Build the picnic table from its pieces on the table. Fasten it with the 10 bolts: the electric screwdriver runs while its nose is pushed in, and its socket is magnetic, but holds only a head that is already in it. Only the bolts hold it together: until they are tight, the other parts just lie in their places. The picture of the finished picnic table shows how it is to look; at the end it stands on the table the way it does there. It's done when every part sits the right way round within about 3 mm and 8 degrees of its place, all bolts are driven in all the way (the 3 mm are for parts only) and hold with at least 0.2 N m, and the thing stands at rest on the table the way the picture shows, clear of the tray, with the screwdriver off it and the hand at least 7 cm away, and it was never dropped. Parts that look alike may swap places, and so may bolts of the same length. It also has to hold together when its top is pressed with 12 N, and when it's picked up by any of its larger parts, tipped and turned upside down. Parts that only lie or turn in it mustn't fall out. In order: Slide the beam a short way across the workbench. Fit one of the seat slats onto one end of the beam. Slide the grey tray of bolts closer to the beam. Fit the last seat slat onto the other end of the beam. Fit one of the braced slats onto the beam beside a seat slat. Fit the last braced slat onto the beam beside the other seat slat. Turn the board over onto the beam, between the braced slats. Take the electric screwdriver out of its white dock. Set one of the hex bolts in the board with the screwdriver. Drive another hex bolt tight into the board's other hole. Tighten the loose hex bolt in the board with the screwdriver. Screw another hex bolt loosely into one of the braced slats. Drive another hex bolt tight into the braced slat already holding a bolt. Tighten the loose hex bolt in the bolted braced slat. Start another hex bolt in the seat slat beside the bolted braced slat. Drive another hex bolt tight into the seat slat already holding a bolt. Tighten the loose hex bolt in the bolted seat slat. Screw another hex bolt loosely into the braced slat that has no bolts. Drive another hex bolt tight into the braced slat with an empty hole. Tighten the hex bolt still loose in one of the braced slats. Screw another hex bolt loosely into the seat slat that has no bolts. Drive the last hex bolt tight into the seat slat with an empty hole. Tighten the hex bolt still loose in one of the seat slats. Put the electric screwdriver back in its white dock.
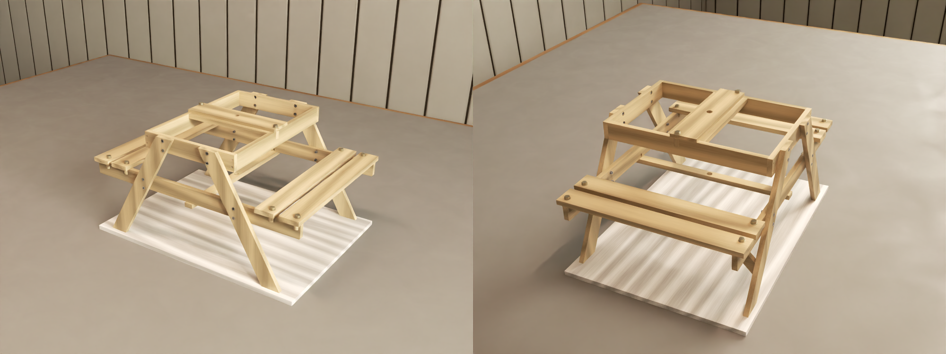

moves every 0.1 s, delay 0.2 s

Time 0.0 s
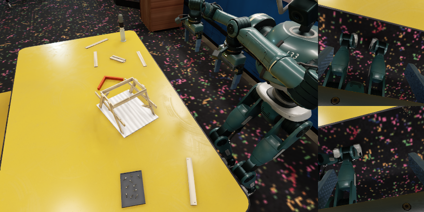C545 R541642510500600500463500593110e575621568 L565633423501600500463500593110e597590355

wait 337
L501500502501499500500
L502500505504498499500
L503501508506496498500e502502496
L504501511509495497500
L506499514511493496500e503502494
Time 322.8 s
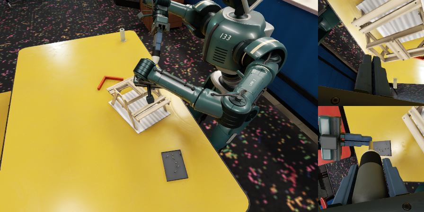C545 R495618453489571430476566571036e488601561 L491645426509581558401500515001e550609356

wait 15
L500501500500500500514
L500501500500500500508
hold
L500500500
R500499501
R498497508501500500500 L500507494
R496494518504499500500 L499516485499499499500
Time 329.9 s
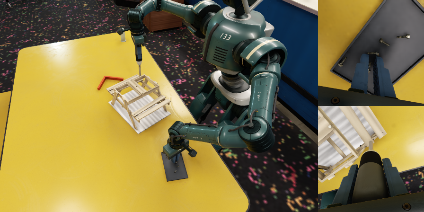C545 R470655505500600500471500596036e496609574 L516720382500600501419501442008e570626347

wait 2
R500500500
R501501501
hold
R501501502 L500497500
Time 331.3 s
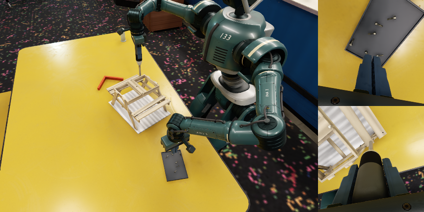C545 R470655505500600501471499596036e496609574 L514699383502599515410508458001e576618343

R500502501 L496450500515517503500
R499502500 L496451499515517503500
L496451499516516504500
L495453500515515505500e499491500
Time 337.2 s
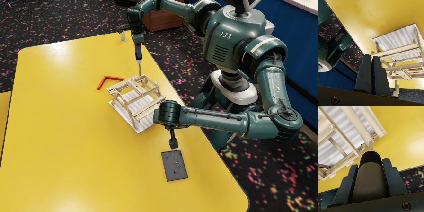C545 R470653505500600500471500596036e495608574 L510651382509581558401501515001e580610342

R500503500
hold
hold
hold
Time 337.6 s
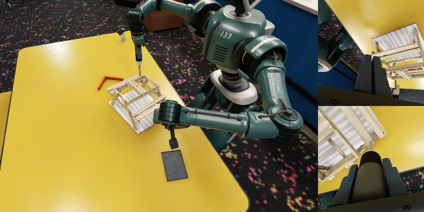C545 R470655505500600500471500596036e495609574 L510651382509581558401501515001e580610342

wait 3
R500500500
R500498500
hold
R500498501
R501499501
R501501501
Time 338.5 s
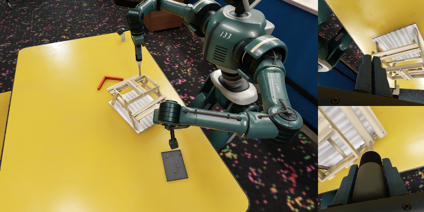C545 R470655505500600500471500596036e496609574 L510651382509581558401501515001e580610342

hold
R500499502
R499498502
hold
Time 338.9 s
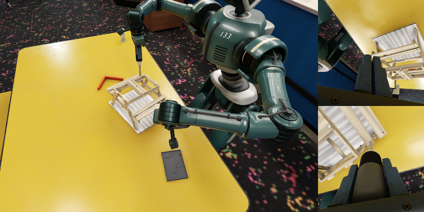C545 R470655505500600500471500596036e496609575 L510651382509581558401501515001e580610342

R499499499
R500499497
R501499497
R502499499
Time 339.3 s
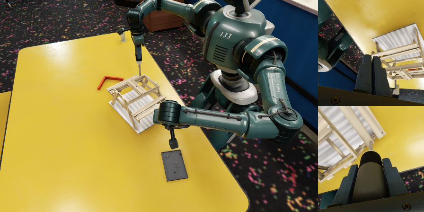C545 R470655506500600500471500596036e496609575 L510651383509581558401501515001e580610342

R503499501
R502499502
hold
R499500500
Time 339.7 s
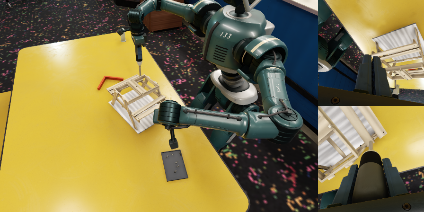C545 R470655505500600500471500596036e496609575 L510651382509581558401501515001e580610342

hold
hold
hold
hold
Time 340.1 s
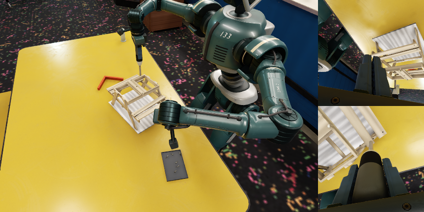C545 R470655505500600500471500596036e496609575 L510651382509581558401501515001e580610342

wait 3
R499499501
R498499502
R498499502
R498499502
hold
R498499502
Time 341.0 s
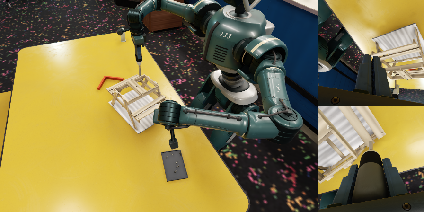C545 R470655506500600500471500596036e496609575 L510651382509581558401501515001e580610342

R498499502
R499500502
R499501501
R500502500
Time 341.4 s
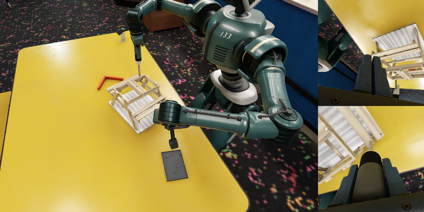C545 R469656507500600500471500596036e497610576 L510651382509581558401501515001e580610342

R500503499
R500503499
R500505500
R499505500
